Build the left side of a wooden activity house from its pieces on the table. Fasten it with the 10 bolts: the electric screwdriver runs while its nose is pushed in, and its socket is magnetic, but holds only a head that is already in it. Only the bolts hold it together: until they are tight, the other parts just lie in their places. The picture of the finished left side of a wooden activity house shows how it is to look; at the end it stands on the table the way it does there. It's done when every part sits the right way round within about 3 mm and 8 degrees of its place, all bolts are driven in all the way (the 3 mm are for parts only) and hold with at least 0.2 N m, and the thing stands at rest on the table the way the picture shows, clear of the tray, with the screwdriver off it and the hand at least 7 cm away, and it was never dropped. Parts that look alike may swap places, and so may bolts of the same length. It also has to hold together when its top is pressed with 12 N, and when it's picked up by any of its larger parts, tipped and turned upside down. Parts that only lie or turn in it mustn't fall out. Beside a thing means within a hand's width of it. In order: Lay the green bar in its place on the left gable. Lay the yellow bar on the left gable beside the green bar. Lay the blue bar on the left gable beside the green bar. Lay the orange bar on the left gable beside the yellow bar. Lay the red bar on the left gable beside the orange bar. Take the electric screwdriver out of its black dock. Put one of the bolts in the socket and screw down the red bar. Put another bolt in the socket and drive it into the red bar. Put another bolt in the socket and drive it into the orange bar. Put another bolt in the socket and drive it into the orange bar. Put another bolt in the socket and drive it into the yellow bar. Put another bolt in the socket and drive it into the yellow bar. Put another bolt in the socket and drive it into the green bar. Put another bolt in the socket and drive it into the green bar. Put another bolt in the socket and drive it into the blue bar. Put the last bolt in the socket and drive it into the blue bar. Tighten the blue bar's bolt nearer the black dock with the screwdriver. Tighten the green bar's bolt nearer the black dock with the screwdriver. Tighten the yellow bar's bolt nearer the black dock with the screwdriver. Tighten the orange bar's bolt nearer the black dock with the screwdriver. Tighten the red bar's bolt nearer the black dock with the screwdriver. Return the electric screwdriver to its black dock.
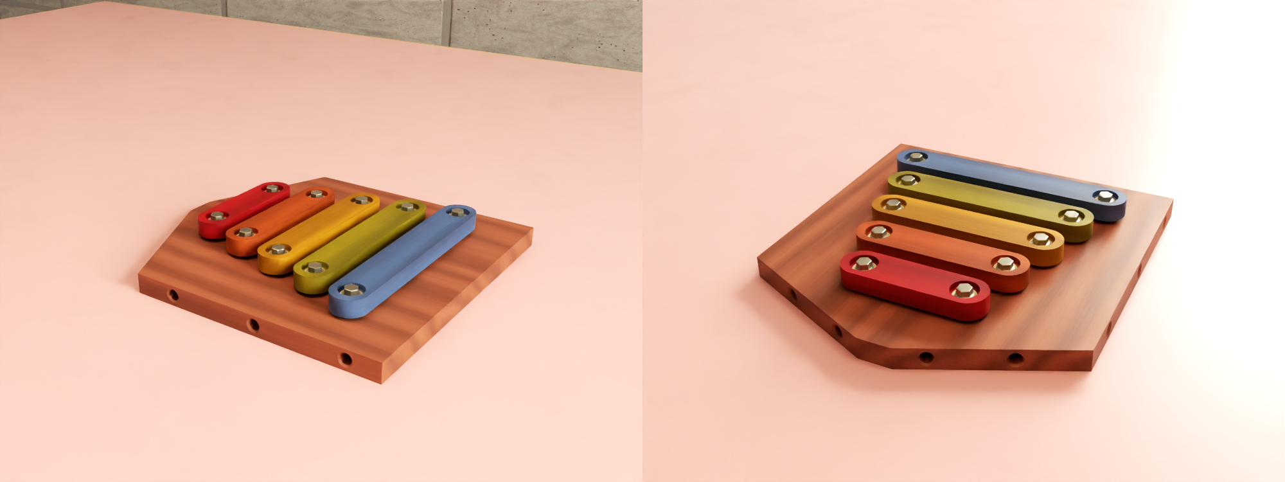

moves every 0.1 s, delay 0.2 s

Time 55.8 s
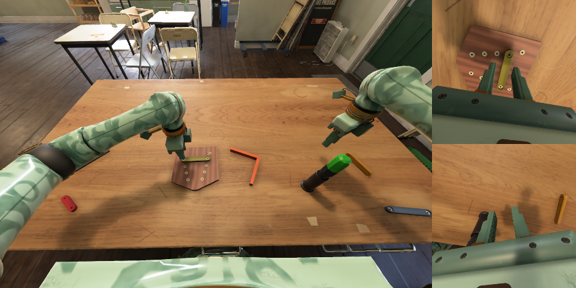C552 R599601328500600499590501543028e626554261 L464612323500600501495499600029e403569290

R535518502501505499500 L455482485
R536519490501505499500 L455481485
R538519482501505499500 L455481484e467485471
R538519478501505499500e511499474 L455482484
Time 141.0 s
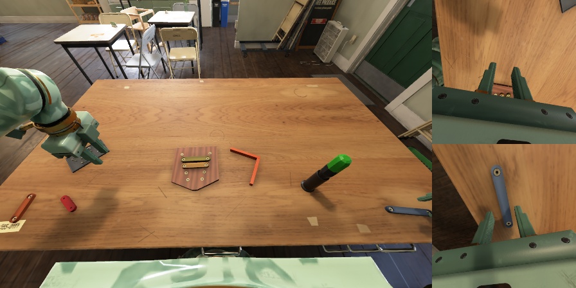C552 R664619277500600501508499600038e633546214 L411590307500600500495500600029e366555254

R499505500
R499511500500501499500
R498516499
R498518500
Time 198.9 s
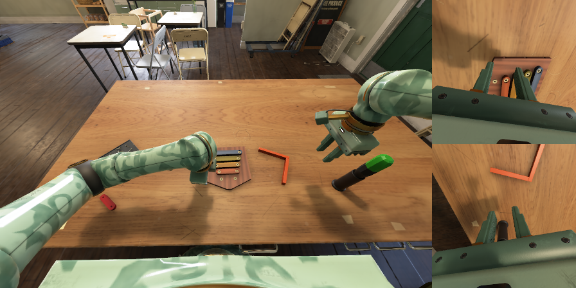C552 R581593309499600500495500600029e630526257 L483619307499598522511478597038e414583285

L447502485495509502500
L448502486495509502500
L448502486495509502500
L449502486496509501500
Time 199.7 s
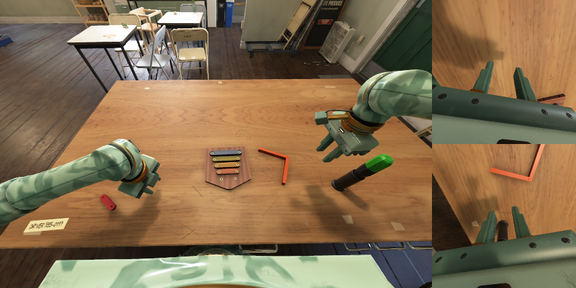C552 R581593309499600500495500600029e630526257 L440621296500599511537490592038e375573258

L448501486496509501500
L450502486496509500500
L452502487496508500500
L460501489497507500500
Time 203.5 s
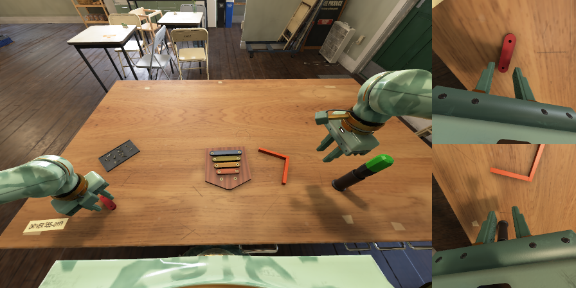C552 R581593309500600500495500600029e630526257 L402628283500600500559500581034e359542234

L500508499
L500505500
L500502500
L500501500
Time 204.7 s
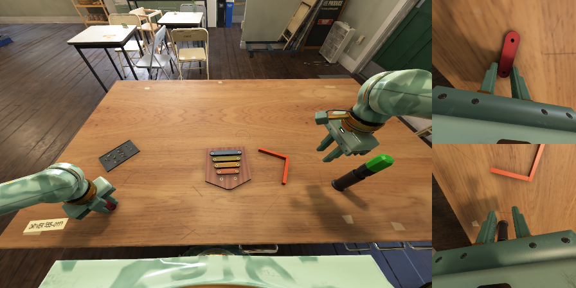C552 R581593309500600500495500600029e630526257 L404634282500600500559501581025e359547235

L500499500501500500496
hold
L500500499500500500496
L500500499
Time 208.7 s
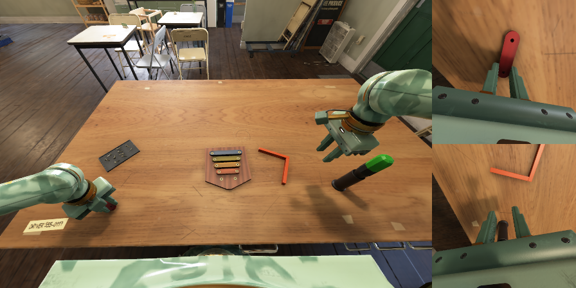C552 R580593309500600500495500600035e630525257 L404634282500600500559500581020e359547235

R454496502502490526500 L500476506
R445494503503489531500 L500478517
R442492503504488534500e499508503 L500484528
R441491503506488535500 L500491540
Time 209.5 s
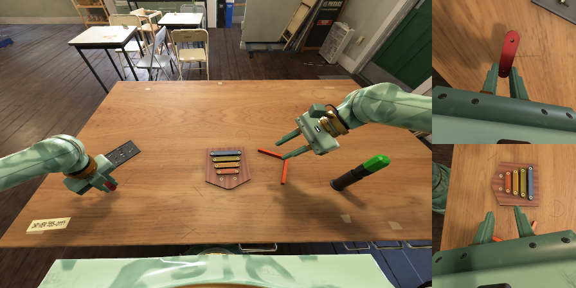C552 R544590312435576500475479595036e629533261 L403625299500600499559500581020e362554242

R446488503511495535500 L516492533501500492500
R450489502511496532500e483559511 L529487518501500487500
R456489502510498530500 L539483506501500482500
R466490501508499524500 L547479499501500478500
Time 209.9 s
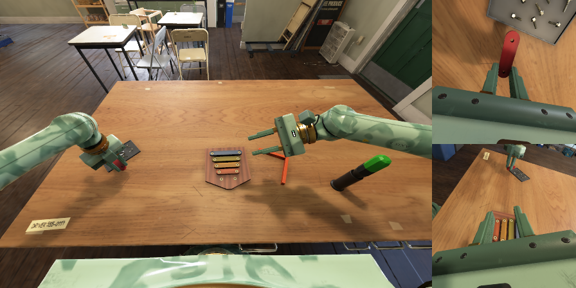C552 R521585314407536499481455587036e624547268 L407623317506600500559497581020e369564254

R476492501506501518500 L551476496500500475500
R487496500504501510500 L554476494500500473500
R495499500 L554475494500500473500
L554474494501500474500
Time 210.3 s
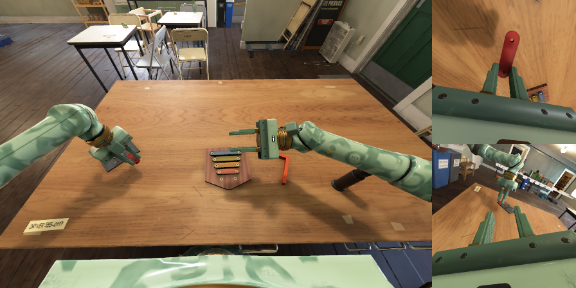C552 R506581314400504499497441581036e616569268 L425614318534594500556479581020e370565255

R500500499500500501500 L553473494501500474500
L552472494500500473500
L552472495500500473500
L552472495500500474500
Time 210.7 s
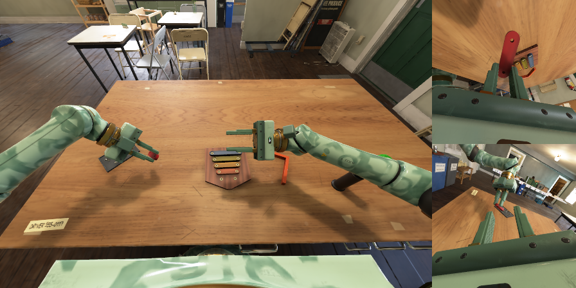C552 R505580314400500499500440580036e614572268 L447603316566575501545460580020e372570255

L552472494500499474500
L551472493500499474500
L550472494501499474500e533538497
L548472494501500474500
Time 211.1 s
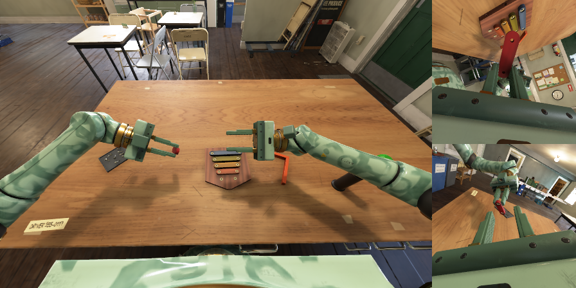C552 R505581314400500499500440580036e614572267 L468592314588547500527447581020e379580255

L545474495501500476500
L535479496500500481500
L523485497500499487500
L512492498500499493500
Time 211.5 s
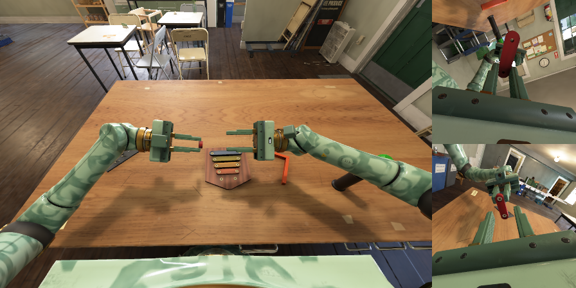C552 R505580314400500499500440580036e614572267 L488580311599513501507440580020e393594255

hold
hold
hold
hold
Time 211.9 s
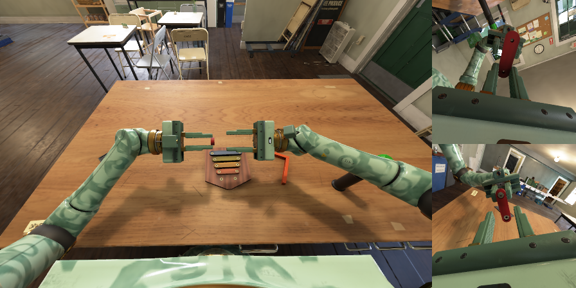C552 R505580314400500499500440580036e614572267 L495576311600500501499440580020e400599254

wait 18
R500499499500500500497
R497500499500500500507
R493501500e495507501
R488502501
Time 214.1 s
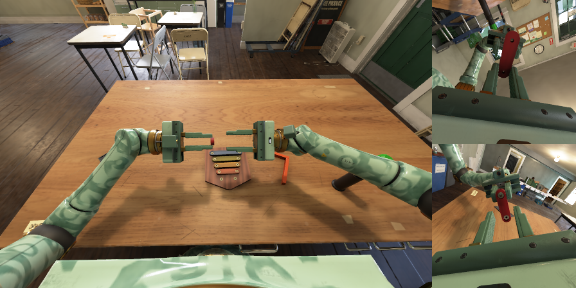C552 R505580314400500499500440580033e614572267 L495577311600500501499440580020e400599254

R483503501e487513504
R481502500
R483502500e487511505
R488500500
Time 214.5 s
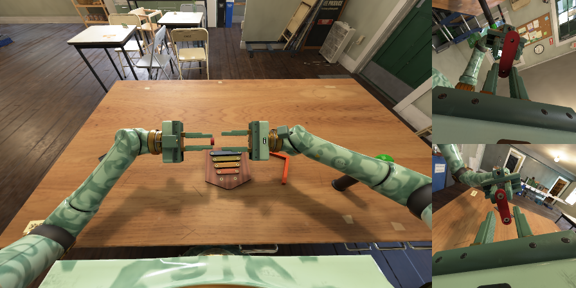C552 R500581314400499499500440580033e611575269 L495576311600500501499440580020e400599254

R492500500e493507501
R495499499
hold
hold
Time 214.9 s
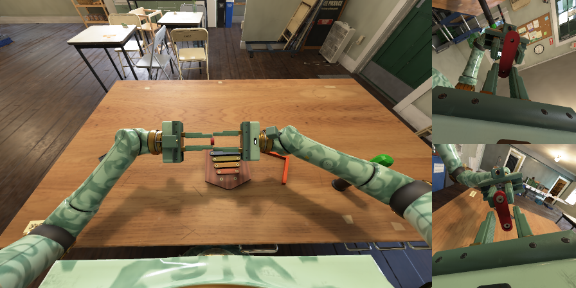C552 R494582314400499499500440580033e607579270 L495577311600500501499440580020e400599254

R501500500500500499496
hold
R500500499500500500496
hold
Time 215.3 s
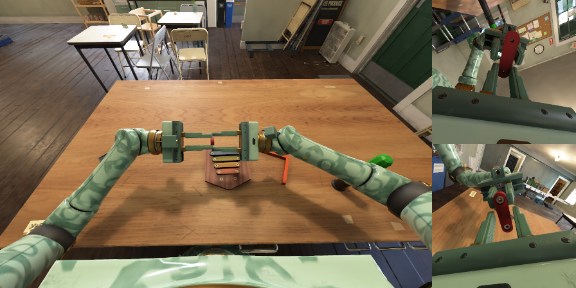C552 R494582315400500499500440580029e606579271 L495577311600500501499440580020e400599254

R500499499500500500496
R500499500
R500500500500500500496
hold
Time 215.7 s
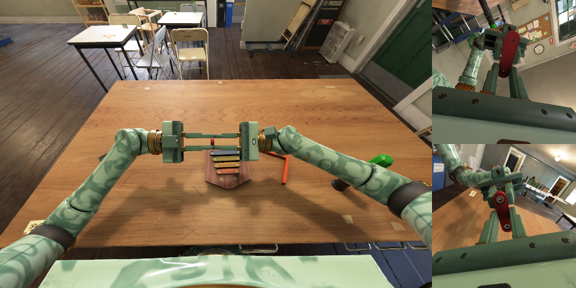C552 R494582314400500499500440580021e606579270 L495577311600500501499440580020e400599254

R500500500500500500496
hold
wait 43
L500499499500501500516
hold
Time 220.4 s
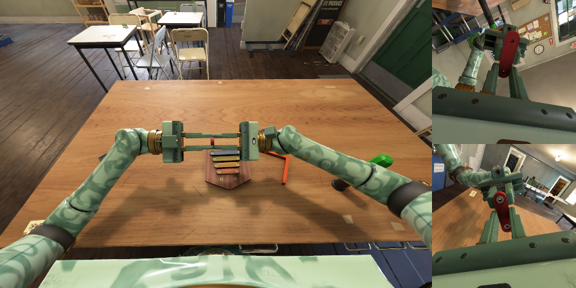C552 R494582315400500499499440580020e606579271 L495577311600501502499440580020e400599254

R500499499 L500500500500500500500
L500500500
L499499499
L494499499
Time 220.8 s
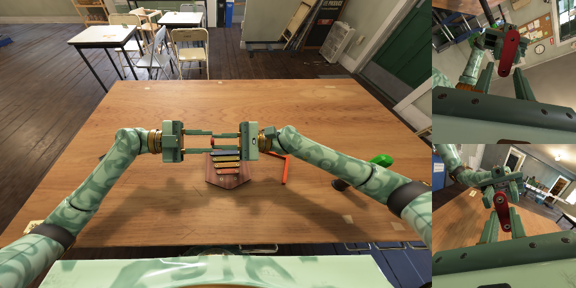C552 R494582315400500499499440580020e606579271 L495577311600501501500440580036e400599254

L486500500
L475500500
R500500499501500500500 L467500499500500501500
R500502499504501498500e499504497 L461502499500500505500
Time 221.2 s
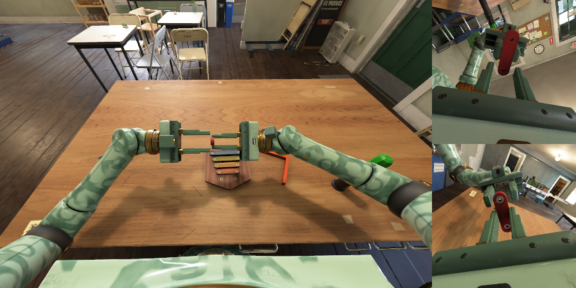C552 R494582314400500499499440580020e606579271 L492576311600500501499440580036e398598253

R501505499509501495500 L458505499500500511500
R501508499517501491500 L456508498500501520500
R502512498523501487500 L455511497500501527500
R503513497527501485500 L453513497499500531500
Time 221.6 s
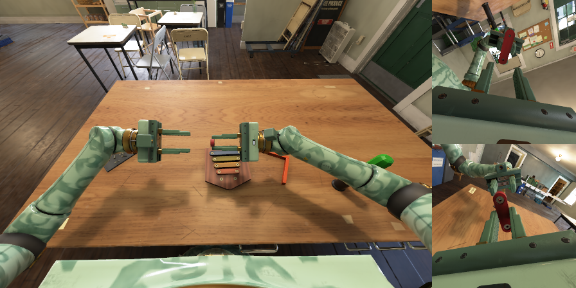C552 R494583314400503500498435576020e607580270 L477577311600508502503440580036e387592249

R504514497528499484500 L452514497499500533500
R504515497528497483500 L451514497500500534500
R504515498528496482500 L451514497500501534500
R505515497527495482500 L450513498499500534500
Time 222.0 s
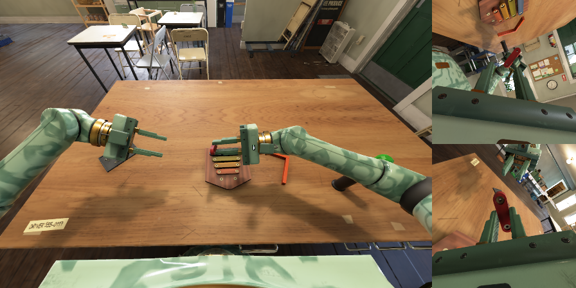C552 R495588313403522505483414548020e610574271 L458583310588548501527448581036e371573249

R505514497527493482500 L449511498499500534500
R505514497526492481500 L448510497499500535500
R505514498525491481500 L449510497499500534500
R506515498524489480500 L450509498500500533500
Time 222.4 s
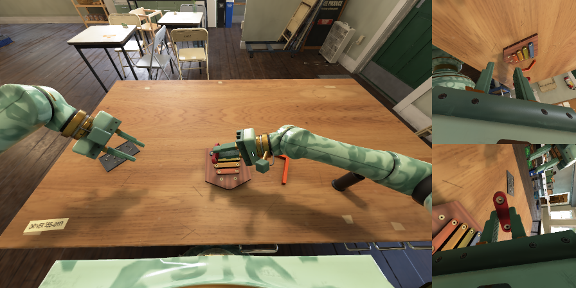C552 R497594312410543511458410510020e611568274 L437588309556583501548466581036e365557251

R506514497523487480500 L455507498500501530500
R505514497522486479500 L466504499500501523500
R505513497521485479500 L478503499499500515500
R506513497520484479500 L489502499499500508500
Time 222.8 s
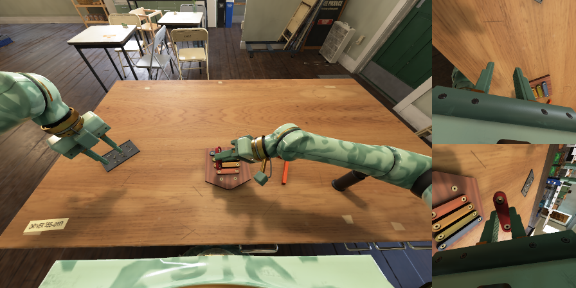C552 R499601311423562517436428473020e610566278 L417592308514599501558491581036e364551253

R507513497518483479500 L496501500500500503500
R506514497517482478500
R506514497516481478500
R506513496514480478500
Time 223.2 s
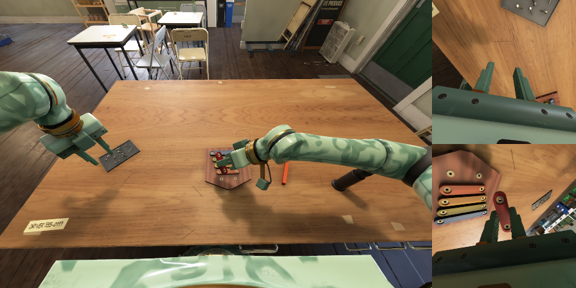C552 R502606310440577522430462440020e606563284 L411593308500600500559500581036e364550254

R507512496513480477500
R507512497511479477500
R507512497510479477500
R507511497508478477500
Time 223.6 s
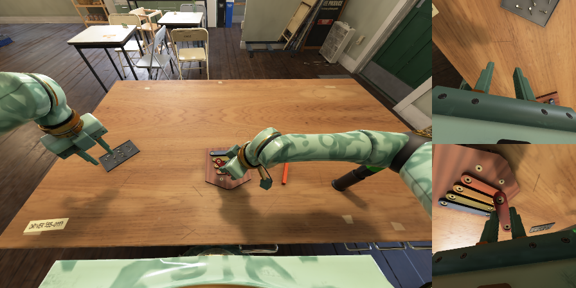C552 R504612309460588525444498417020e599560291 L411593308500600500559500581036e364550254

R507511496507478477500
R506511496505479478500
R505511496503481480500
R504509498501486485500
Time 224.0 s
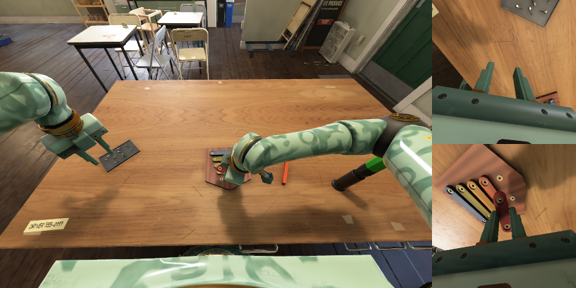C552 R507617308482594527476523406020e589555298 L411593308500600500559500581036e364550254

R503508499501491490500
R502507499
R500506498500498499500
R500504499
